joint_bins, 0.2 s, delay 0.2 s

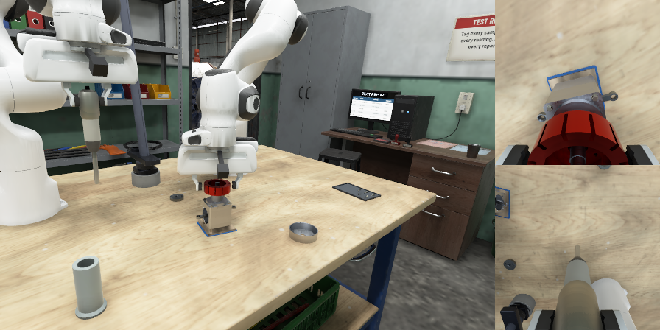R joints 8 -50 14 160 12 70 13, 326 -242 332, 0 0 -100, 0 -100 0, 37. L joints -21 29 62 134 -44 39 -135, 426 17 123, 1 0 -100, -48 -88 0, 80. Camera 1004 -402 389, -71 64 -28, 66 75 5

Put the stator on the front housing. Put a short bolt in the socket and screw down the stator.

128 128 128 128 128 128 128 0 112 119 145 129 142 133 123 255
